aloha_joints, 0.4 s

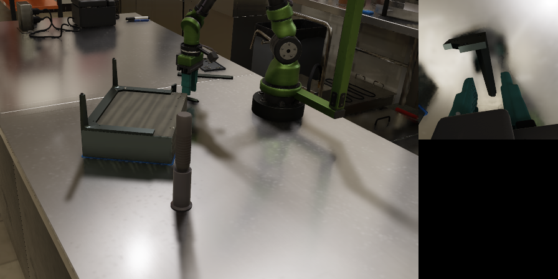R joints 28 16 -15 133 -2 37 -1, 221 -199 42, 1 -1 -100, -84 -55 0, 32. Camera 977 1098 604, -49 -75 -44, -85 52 5
[0.489, 0.272, -0.260, 2.319, -0.042, 0.641, -0.018, 0.34]

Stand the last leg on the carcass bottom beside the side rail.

[0.517, 0.343, -0.235, 2.330, 0.022, 0.546, -0.041, 0.34]
